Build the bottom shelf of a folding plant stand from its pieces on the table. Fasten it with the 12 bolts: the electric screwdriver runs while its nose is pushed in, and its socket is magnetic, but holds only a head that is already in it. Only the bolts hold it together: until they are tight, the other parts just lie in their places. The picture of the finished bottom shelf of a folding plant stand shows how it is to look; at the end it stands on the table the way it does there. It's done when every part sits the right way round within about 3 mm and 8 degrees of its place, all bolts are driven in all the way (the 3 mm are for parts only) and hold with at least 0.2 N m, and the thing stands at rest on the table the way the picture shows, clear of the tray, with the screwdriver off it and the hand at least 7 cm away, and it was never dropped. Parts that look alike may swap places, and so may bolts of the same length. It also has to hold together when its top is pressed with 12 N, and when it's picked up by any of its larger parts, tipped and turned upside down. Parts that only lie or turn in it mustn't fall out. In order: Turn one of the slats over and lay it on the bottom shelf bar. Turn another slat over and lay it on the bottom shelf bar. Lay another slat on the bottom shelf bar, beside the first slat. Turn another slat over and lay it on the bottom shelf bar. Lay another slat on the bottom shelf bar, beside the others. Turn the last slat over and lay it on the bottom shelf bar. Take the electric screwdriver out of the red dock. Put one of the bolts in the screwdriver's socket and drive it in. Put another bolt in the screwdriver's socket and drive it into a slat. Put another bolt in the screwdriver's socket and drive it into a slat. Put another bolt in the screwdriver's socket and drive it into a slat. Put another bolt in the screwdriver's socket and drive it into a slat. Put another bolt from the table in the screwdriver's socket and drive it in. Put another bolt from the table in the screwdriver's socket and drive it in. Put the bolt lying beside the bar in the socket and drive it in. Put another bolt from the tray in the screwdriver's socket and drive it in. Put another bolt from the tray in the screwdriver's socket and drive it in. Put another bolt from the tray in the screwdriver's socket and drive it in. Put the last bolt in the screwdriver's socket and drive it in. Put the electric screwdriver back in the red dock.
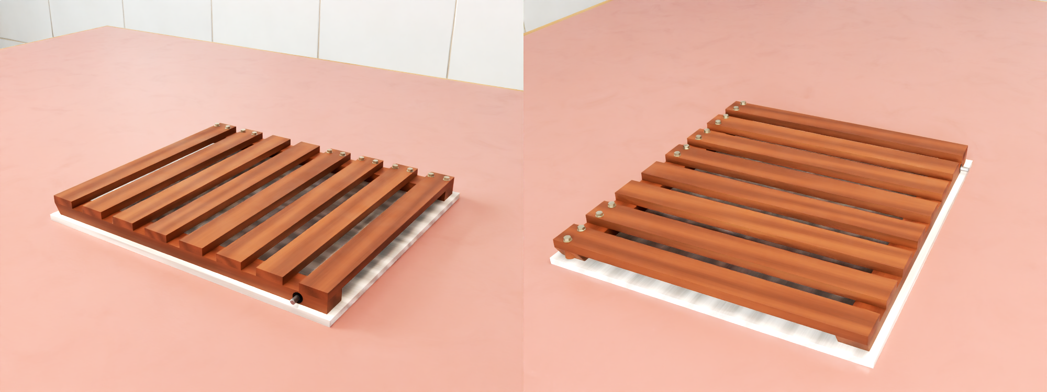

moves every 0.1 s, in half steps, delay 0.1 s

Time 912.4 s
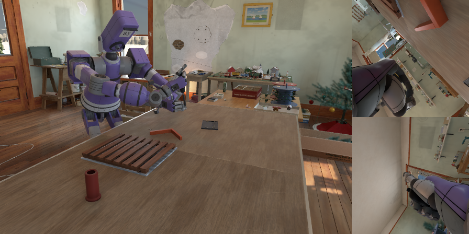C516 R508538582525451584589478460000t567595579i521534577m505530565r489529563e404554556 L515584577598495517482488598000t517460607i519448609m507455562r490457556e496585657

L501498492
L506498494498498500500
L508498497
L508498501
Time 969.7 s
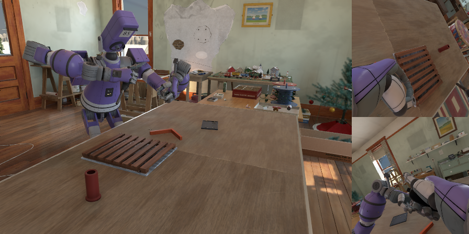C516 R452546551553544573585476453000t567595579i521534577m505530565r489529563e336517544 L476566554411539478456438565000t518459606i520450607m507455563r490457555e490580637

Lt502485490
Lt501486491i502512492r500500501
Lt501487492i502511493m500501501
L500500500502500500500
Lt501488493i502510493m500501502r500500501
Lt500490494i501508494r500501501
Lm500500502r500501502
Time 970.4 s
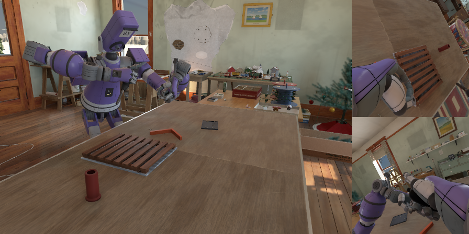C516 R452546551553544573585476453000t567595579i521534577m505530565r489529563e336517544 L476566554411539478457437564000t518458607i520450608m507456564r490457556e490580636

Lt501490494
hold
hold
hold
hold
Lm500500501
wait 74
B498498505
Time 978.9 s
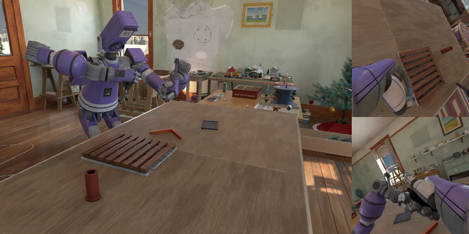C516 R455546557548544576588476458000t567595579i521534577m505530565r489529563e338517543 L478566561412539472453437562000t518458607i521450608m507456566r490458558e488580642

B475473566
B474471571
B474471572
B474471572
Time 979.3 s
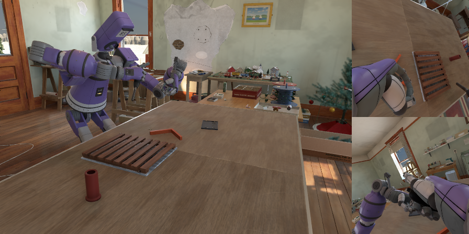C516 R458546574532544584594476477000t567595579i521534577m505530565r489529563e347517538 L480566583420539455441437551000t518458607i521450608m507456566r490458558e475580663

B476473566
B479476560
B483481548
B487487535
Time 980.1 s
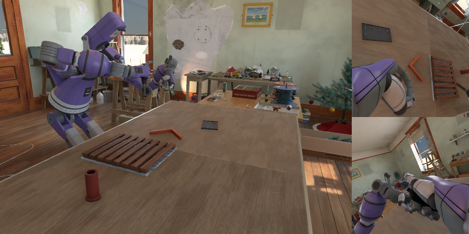C516 R458546596510544589597476500000t567595579i521534577m505530565r489529563e360517534 L477566610433539437430437535000t518458607i521450608m507456566r490458558e449580689

hold
hold
hold
hold
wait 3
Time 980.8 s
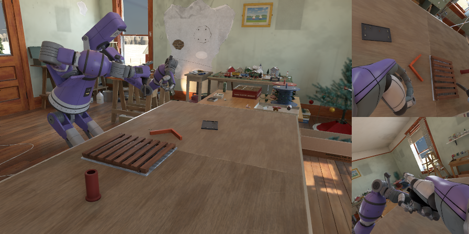C516 R458546596511544589597476500000t567595579i521534577m505530565r489529563e360517534 L478566610433539437431437535000t518458607i521450608m507456566r490458558e450580689

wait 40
L498504496500504496500t500493495i500506495m500500501r500501502
L499510490499508492500t499499498i499500498m499501504r500501505
L497518484499516484500t499505500i498494500m499501507r500502507
L496526478500522478500t499506500i498493501m500500506r500501505
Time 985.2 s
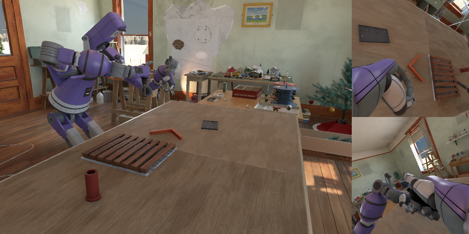C516 R458546596511544589597476500000t567595579i521534577m505530565r489529563e360517534 L477567609432541439430439537000t518458606i520449607m507456568r490459560e450580689

L496528474498524476500i499494501m500501503r500500503
L494528471498526474500m500500502
L494530471498526474500
L494530471498526474500
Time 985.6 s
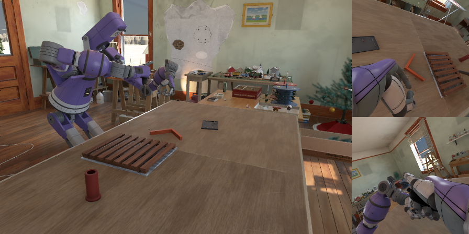C516 R458546596511544589597476500000t567595579i521534577m505530565r489529563e360517534 L476574604431554453428454552000t517464606i519442608m506457574r490460566e450580686

L494530473498526474500
L494528473498524476500
L494530473498524474500
L494530473500526474500
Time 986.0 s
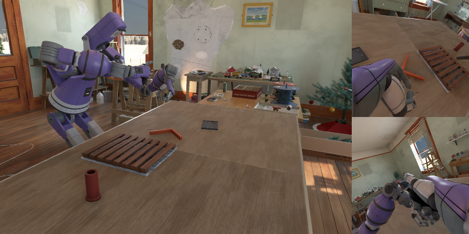C516 R458546596511544589597476500000t567595579i521534577m505530565r489529563e360516534 L475581598434566465432468566000t517464606i519442608m506457574r490459566e449580682

L494530473498526474500
L494530473498524476500
L492530473498524474500
L492528473498526474500
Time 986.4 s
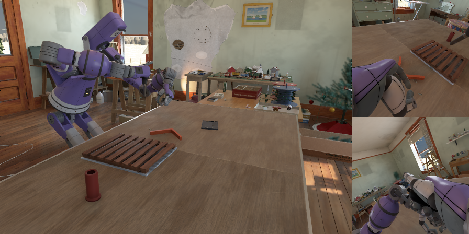C516 R458546596511544589597476500000t567595579i521534577m505530565r489529563e360517534 L474588594441577475440479577000t517464606i519442608m506457574r490459566e449579678

L490528473498526474500
L492526473498524474500
L492530473498526474500
L490528473498526474500
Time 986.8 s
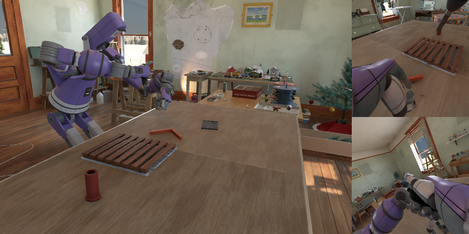C516 R458546596511544589597476500000t567595579i521534577m505530565r489529563e360517534 L473595587455588485455492589000t517464606i519442608m506457574r490459566e448579675

L490530473498524476500
L492530475500524476500
L492534475498526474500
L492538477498526474500
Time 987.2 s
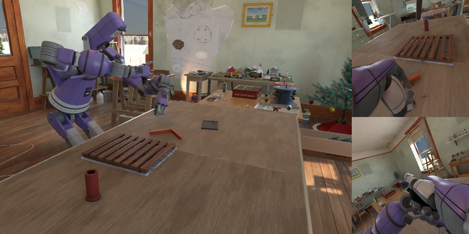C516 R458546596511544589597476500000t567595579i521534577m505530565r489529563e360517534 L472602582470595492472500596000t517464606i519442608m506457574r490459566e446579671

L493546481500520480500
L497550488499512488500
L498548494
L500536498
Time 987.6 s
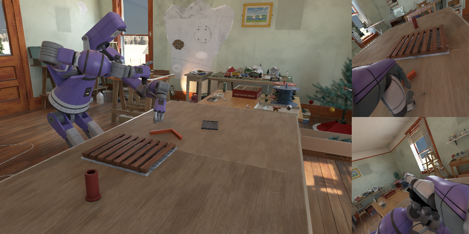C516 R458546596511544589597476500000t567595579i521534577m505530565r489529563e360516534 L471612578482598494486503599000t517464606i519442608m506457574r490459566e444581668

L500520500
L500508500
hold
hold
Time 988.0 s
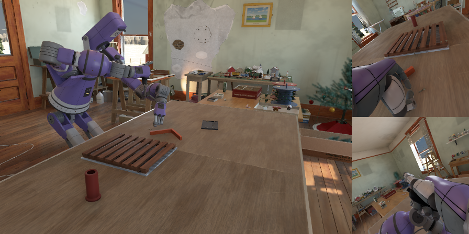C516 R458546596511544589597476500000t567595579i521534577m505530565r489529563e360517534 L471616578482598494485504599000t517464606i519442608m506457574r490459566e443583668

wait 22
L494504500
L486512497500502500500
L482518497500504500500
L480522494500504500500
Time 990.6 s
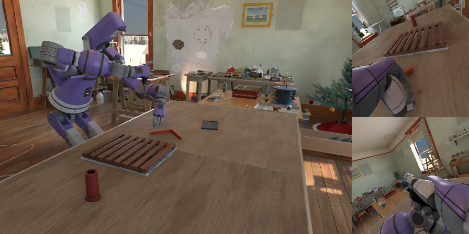C516 R458546596511544589597476500000t567595579i521534577m505530565r489529563e360517534 L470617578482598494486504599000t517464606i519442608m506457574r490459566e442584669

L484520497
L492514497
L498510500
L498510500
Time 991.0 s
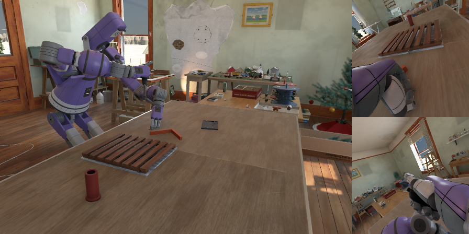C516 R458546596511544589597476500000t567595579i521534577m505530565r489529563e360517534 L467621577482598494487504599000t517464606i519442608m506457574r490459566e441586669

L500508500
hold
hold
hold
Lt500500501
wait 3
Lt500500502
L500502500
L500500500t500500501i500501500
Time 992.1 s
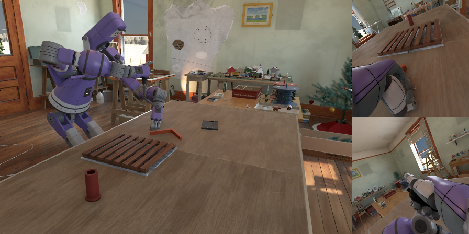C516 R458546596511544589597476500000t567595579i521534577m505530565r489529563e360517534 L467622577482598494487504599000t518464606i519442608m506457574r490459566e441586668

Lt500496500i501505500
hold
Li500505500
Lt500497500i500503500
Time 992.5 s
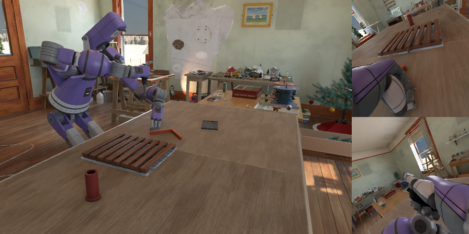C516 R458546596511544589597476500000t567595579i521534577m505530565r489529563e360517534 L467622577482598494488504599000t518462607i519445608m506457574r490459566e441586668

Lt500497500
Lt500501499i500501499
Lt500499498i500503498m500500499r500500499
Lt500496497i501505497m500500497r500500497
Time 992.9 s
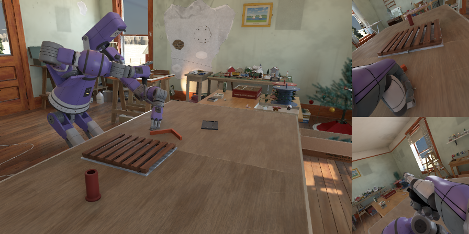C516 R458546596511544589597476500000t567595579i521534577m505530565r489529563e360517534 L467622577481598494487504599000t518460607i519447609m506457574r490459566e441586668

Lt500495497i501506497
Lm500500497r500500497
Lt501494497m500500497r500500497
Lm500500497
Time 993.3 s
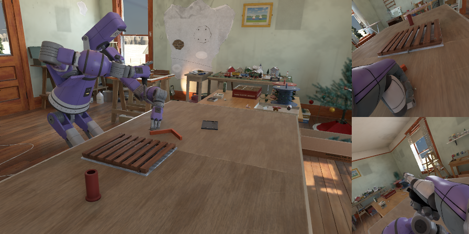C516 R458546596511544589597476500000t567595579i521534577m505530565r489529563e360517534 L467622577481598494487504599000t518461606i519448608m506457571r490459563e441586668

Lm500500497r500500497
Lm500500497r500499497
L500498500m500500497
L500494500m500500497r500499497
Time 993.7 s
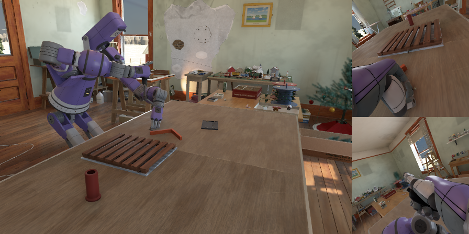C516 R458546596511544589597476500000t567595579i521534577m505530565r489529563e360517534 L467622577481598494487504599000t518461606i519448608m506457568r490459560e441586668

L500488500m500500497r500499498
L500482500r500499498
L500478500m500499498r500499499
L500476498
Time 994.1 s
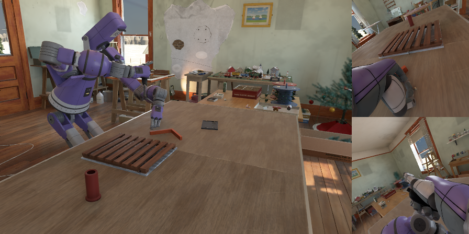C516 R458546596511544589597476500000t567595579i521534577m505530565r489529563e360517534 L467619577481598494488503599000t518461606i519448608m506456564r490458556e441586668

L500484498
L498494500
hold
L500500500
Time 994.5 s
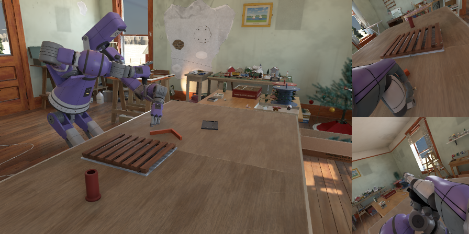C516 R458546596511544589597476500000t567595579i521534577m505530565r489529563e360517534 L467616577481598494487504599000t518461606i519448608m506455563r490457556e442585668

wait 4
Lt501491495i502509494m500500501r500500501
Lt502486491i503513490
Lt502485490i503514489
Lt502484490i503515489m500500499
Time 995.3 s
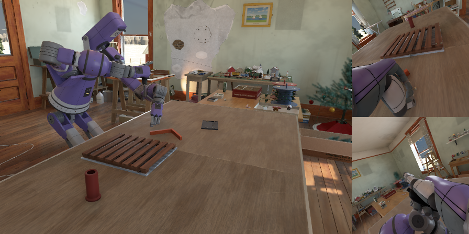C516 R458546596511544589597476500000t567595579i521534577m505530565r489529563e360517534 L467616577481598494488504599000t518461606i519448608m506456564r490457556e442584668

Lr500500499
Li503515489
hold
Lm500499500
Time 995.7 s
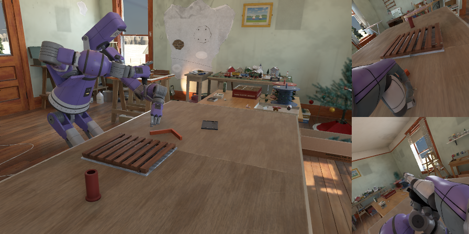C516 R458546596511544589597476500000t567595579i521534577m505530565r489529563e360517534 L467616577481598494488504599000t518460606i519448608m506456563r490457556e442584668

hold
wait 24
L500488502
L502474502
L504458504497498508500
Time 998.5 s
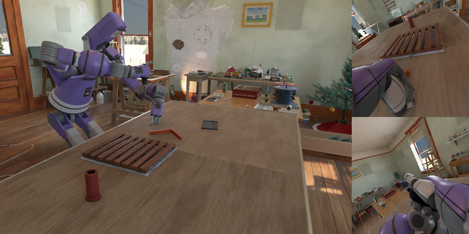C516 R458546596511544589597476500000t567595579i521534577m505530565r489529563e360517534 L467615577481598494488503599000t518460606i519448608m506455563r490457556e442584668

L507446509496494520500
L513450515494490528500
L515462517491488533500
L515470519491488535500
